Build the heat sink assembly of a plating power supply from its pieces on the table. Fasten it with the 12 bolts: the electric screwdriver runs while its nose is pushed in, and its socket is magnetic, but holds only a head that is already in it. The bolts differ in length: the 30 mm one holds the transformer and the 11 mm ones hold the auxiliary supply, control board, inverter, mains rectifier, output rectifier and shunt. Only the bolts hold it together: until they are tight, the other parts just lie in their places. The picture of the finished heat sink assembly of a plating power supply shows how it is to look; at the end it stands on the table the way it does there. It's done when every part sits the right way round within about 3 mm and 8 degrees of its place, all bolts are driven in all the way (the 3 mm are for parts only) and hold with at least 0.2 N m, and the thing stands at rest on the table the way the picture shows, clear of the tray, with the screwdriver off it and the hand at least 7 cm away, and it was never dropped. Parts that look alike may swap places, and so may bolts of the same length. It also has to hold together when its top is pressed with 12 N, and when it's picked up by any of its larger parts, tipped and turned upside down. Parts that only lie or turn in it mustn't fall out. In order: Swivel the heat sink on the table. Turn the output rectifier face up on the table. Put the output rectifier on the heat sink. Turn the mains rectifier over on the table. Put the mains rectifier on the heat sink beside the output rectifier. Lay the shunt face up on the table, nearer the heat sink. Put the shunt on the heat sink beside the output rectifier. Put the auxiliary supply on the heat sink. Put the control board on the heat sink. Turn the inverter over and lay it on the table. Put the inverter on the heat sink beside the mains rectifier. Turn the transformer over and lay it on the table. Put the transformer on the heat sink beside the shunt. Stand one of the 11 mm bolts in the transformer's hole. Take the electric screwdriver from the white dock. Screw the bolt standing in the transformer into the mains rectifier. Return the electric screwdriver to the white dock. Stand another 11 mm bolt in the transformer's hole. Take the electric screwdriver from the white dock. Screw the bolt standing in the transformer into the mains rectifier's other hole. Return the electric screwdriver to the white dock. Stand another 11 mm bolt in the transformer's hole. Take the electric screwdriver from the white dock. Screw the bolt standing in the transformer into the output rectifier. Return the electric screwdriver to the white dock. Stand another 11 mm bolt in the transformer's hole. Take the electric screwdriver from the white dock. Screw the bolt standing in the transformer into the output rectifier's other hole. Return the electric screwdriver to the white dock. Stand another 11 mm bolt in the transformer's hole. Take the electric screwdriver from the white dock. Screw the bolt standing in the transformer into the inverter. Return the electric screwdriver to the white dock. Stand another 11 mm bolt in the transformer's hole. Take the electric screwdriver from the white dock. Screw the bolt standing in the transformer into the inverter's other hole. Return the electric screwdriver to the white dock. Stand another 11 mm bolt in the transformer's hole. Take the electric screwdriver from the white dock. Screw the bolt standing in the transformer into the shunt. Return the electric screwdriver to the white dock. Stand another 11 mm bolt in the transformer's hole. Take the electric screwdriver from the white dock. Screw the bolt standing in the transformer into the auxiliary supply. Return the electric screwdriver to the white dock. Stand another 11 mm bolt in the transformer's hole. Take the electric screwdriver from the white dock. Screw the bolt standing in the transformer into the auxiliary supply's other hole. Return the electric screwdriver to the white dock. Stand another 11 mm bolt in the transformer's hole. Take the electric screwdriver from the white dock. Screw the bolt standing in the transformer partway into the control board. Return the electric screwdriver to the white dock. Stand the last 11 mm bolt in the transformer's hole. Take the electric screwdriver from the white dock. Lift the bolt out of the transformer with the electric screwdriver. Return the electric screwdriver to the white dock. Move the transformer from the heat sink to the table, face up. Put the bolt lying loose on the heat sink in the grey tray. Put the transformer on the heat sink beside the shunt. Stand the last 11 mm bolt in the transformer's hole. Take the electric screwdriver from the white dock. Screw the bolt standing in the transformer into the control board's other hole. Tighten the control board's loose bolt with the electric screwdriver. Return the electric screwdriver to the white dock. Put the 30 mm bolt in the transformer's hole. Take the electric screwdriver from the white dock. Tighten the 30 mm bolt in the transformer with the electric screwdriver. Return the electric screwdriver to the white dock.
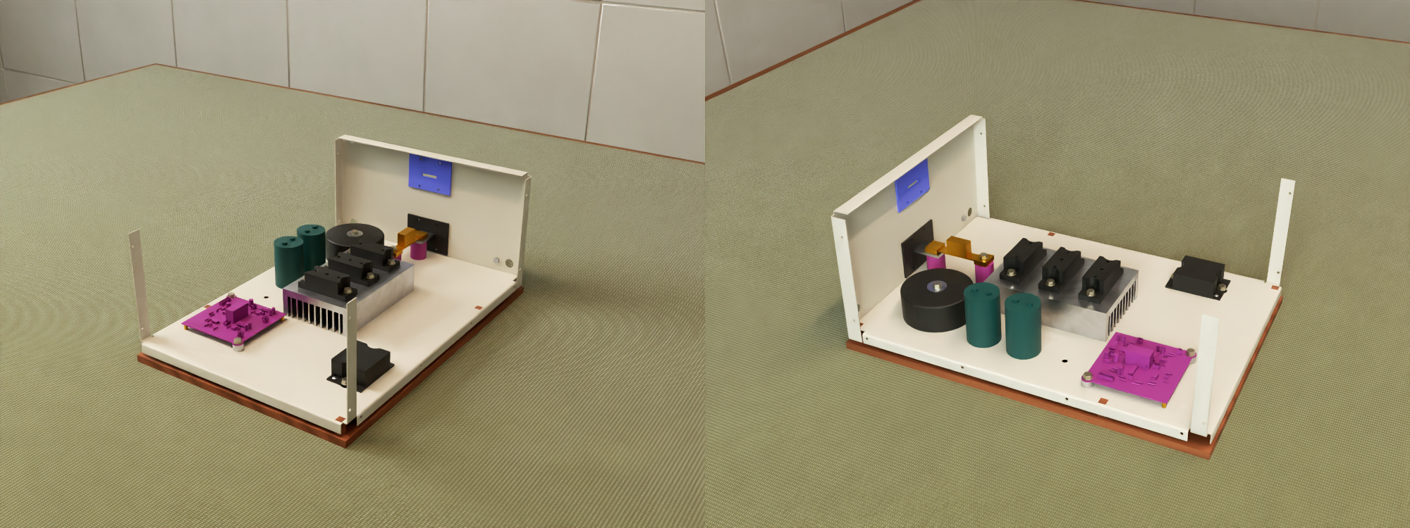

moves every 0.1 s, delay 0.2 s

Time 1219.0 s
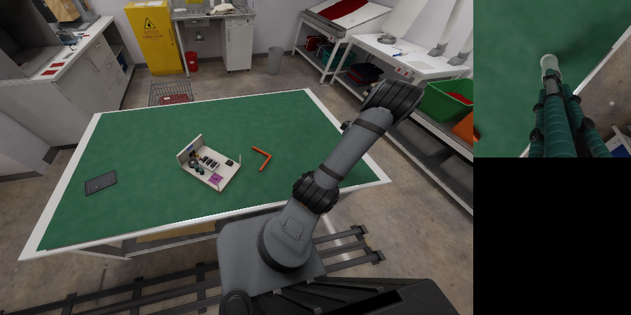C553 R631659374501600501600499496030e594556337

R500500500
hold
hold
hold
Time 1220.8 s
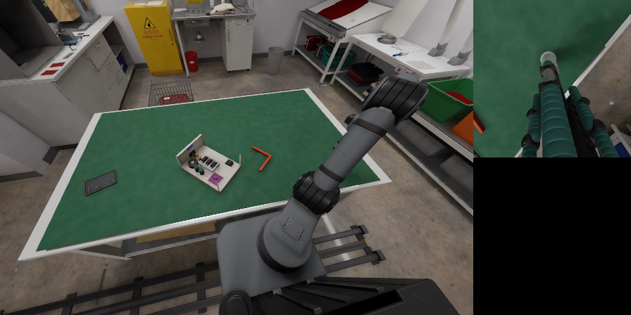C553 R631648374501600502600499496058e592553334

R493460500500496500500
R484468501499491500500
R471478501499484500500
R459488502499477500500
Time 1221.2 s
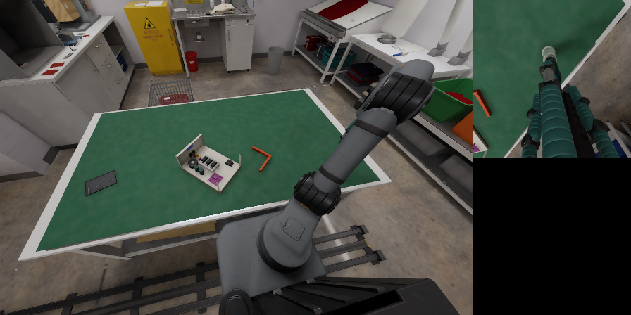C553 R628630374501600503600499500058e588549330

R452496502499473500500
R449499502499471500500
R448500502499470500500
R447500501499471500500
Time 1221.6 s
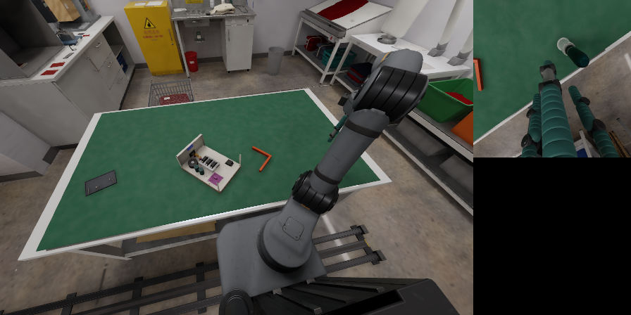C553 R611625375501600502594498535058e577544326

R447500501499471501500
R449500501499470501500
R449502501499471500500
R448503501499471500500
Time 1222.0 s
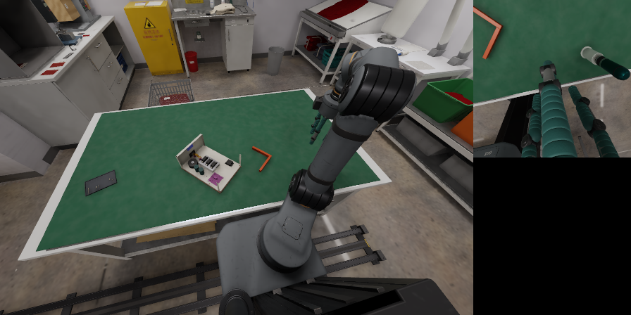C553 R590625375501600502573497568058e565541321

R451506501499472500500
R457510501499475500500
R467510501499481501500
R477508500499488501500
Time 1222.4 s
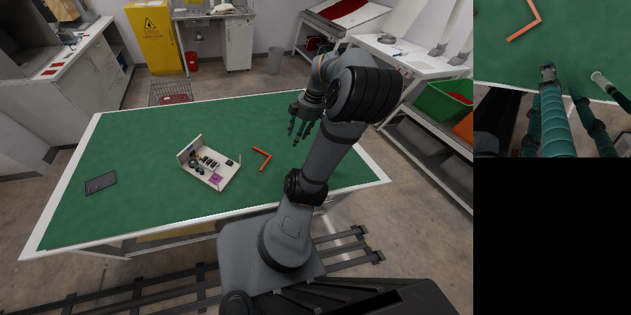C553 R566627375502600502532498595058e557540317

R488505500500494501500
R496502500500498501500
hold
hold
